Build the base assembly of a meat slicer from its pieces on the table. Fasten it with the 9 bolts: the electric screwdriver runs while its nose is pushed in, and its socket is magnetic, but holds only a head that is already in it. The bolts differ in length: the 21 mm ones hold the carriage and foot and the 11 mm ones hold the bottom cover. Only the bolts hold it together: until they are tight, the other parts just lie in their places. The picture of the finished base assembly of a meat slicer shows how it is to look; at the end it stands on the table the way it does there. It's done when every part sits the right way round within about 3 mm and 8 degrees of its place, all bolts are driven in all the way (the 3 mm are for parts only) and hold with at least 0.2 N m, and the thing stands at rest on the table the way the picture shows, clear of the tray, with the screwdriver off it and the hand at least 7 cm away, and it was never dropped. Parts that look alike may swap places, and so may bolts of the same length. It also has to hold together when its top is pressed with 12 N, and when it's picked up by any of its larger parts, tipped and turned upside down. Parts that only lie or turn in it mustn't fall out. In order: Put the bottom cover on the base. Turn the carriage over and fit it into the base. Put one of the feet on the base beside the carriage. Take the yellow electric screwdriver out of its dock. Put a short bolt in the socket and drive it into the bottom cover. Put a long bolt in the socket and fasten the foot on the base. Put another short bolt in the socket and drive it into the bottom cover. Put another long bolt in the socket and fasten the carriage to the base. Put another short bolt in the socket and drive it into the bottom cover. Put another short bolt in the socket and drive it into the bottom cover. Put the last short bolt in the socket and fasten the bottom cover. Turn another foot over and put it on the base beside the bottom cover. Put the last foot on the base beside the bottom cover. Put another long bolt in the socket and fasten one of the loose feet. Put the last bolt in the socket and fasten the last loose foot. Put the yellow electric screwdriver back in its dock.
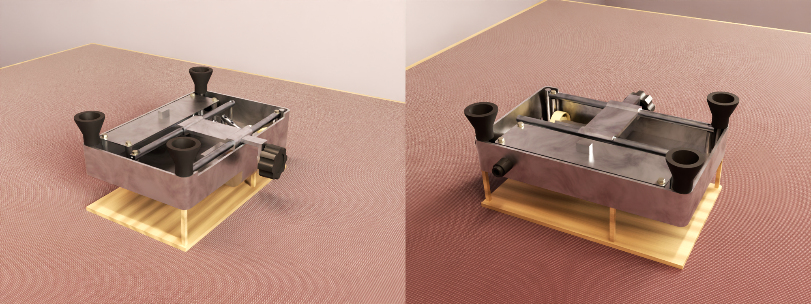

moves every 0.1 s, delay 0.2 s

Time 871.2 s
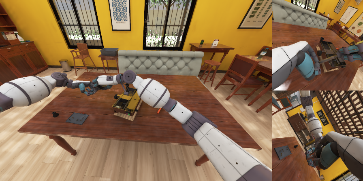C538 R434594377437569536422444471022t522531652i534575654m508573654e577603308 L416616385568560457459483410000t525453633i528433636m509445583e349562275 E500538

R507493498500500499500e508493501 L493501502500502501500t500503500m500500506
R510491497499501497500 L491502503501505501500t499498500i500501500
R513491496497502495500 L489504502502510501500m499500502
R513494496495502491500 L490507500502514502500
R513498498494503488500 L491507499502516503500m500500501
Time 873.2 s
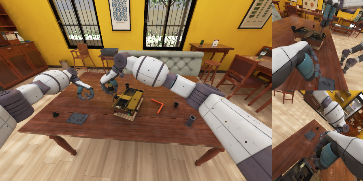C538 R455602374505599509400505500022t521531652i534575654m508573654e577569323 L398629379503577437403488481001t524458634i527426636m509446592e379564305 E500538

L493507494503518500500
L494507493503518499500
L494506493504518499500
L493506493504518499500
L493507493503518498500e501497501
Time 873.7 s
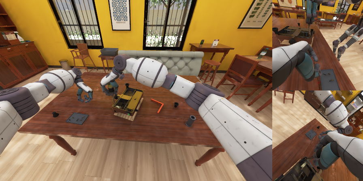C538 R455604374505599509400506500022t521531652i534575654m508573654e576569323 L394633376485582444401490512001t524458634i527426636m509446592e381564306 E500538

L493507493503518498500
L493507494503518498500
L493507493503518497500
L493507493503517497500
L493507492503517497500
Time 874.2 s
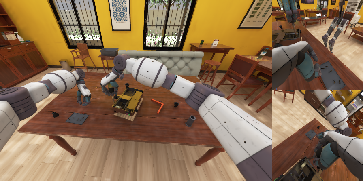C538 R455604374505599509400505500022t521531652i534575654m508573654e576569323 L390637373472586457410491542001t524458634i527426636m509446592e380563306 E500538

L493507492502517497500
L492507492502518497500
L492507492502518497500e492495494
L492507492502518497500
L492506493502517496500
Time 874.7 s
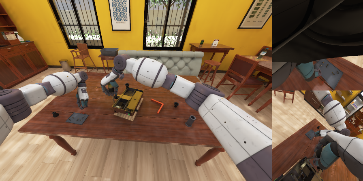C538 R455604374505599509400505500022t521531652i534575654m508573654e576569323 L385641370465589472427493568001t524458634i527426636m509446592e375563302 E500538

L492508492501517496500e491493495
L491507492501517496500
L492506492501518496500e490490494
L492506492500518496500
L492506492500517496500
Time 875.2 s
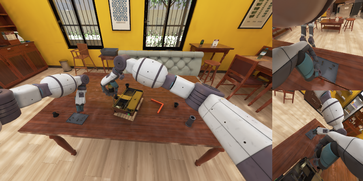C538 R455604374505599509400505500022t521531652i534575654m508573654e576569323 L381645367464592484449495586001t524458634i527426636m509446592e371560299 E500538

L492507492500517496500
L492507493500517496500
L491507493500517496500
L492508493499517496500
L492508493499517496500e492496493
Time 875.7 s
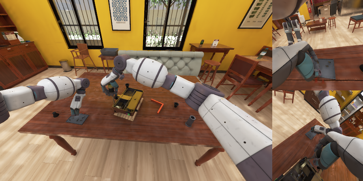C538 R455604374505599509400505500022t521531652i534575654m508573654e576569323 L377649363468595496479497598001t524458634i527426636m509446592e366559295 E500538

L493510493499515497500
L495512495500511498500
L497513497500507499500
L498511499
L500508499499501500500
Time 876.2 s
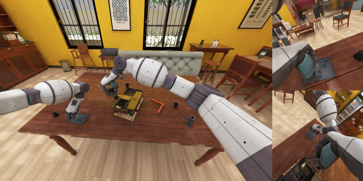C538 R455604375505599509400505500022t521531652i534575654m508573654e576569323 L374655360474597503507499600001t524458634i527426636m509446592e362559291 E500538

L500504499
hold
hold
hold
hold
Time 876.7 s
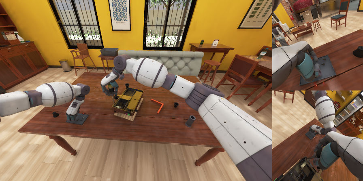C538 R455604375505599509400505500022t521531652i534575654m508573654e576569323 L373658360474597502509500600001t524458634i527426636m509446592e362560292 E500538

hold
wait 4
Ri497487495
hold
hold
hold
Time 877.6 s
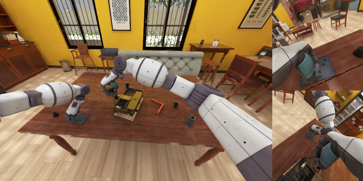C538 R455604375505599509400505500022t521531652i533575654m508573654e576569323 L373657360474597502509500600001t524458634i527426636m509446592e362560292 E500538

hold
hold
hold
Rm501494497
hold
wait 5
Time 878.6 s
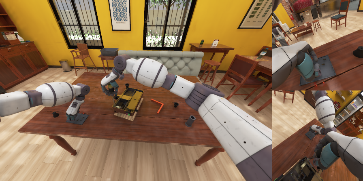C538 R455604375505599509400505500022t521531652i533575654m509573654e576569323 L373657360474597502509500600001t524458634i527426636m509446592e362560292 E500538

hold
hold
hold
hold
hold
Rm499494497
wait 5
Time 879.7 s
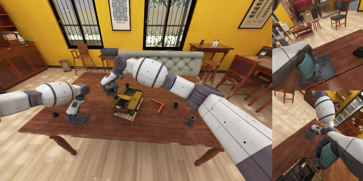C538 R455604375505599509400505500022t521531652i533575654m508573654e576569323 L373657360474597502509500600001t524458634i527426636m509446592e362560292 E500538

hold
hold
hold
hold
hold
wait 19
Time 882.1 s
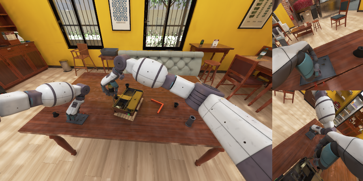C538 R455604375505599509400505500022t521531652i533575654m508573654e576569323 L373657360474597502509500600001t524458634i527426636m509446592e362560292 E500538

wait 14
R499499500
R496501500500500496500
R493502500501500493500
R489502500501500490500
R490504500500500490500
R493503501500500494500 L500500500
R497503500
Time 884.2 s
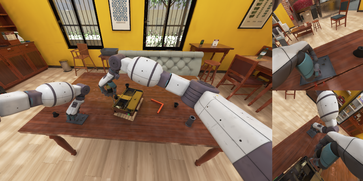C538 R452606375516598509401516500022t521531652i533575654m508573654e571566325 L373657360474597502509500600001t524458634i527426636m509446592e362560292 E500538

hold
R500500499
R498500499
hold
hold
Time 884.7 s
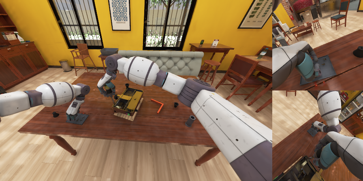C538 R451607375519598509402519500022t521531652i533575654m508573654e566565326 L373657360474597502509500600001t524458634i527426636m509446592e362560292 E500538

R500498500500500501500
R502498500500500502500
R503498500500500502500
R503498499500500503500
R502498499
